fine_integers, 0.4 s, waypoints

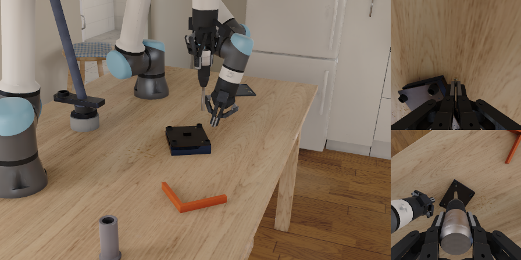R 444 -19 299, 0 0 -100, -46 -89 0, 37. L 446 117 57, -25 -12 -96, 95 14 -26, 2. Camera 890 -1310 658, -31 86 -39, 94 35 2
44381,-1886,29950,30491,-7456,76,3726,44586,11709,5663,-19521,-22814,3808,158

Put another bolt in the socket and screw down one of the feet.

44426,-1393,30045,30571,-7123,78,2762,44883,12689,6363,-11768,-24646,6635,30
